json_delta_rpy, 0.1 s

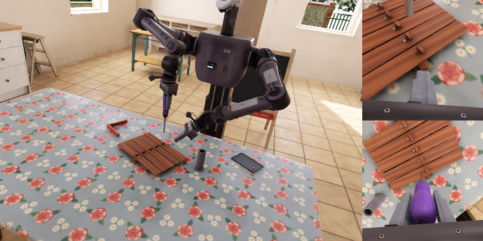R 450 -154 265, 0 0 -100, -69 -72 0, 35. L 395 -97 53, 31 -65 -69, -91 -42 0, 0. Base. Camera 1495 277 781, -84 -28 -46, -37 92 12

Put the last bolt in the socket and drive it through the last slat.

{"right": {"position": {"x": -3.0, "y": 1.0, "z": 6.8}, "grip": 0.00}, "left": {"position": {"x": -2.6, "y": 16.6, "z": 1.2}, "rotation": {"roll": 5.3, "pitch": 2.5, "yaw": 0.2}, "grip": 0.14}}
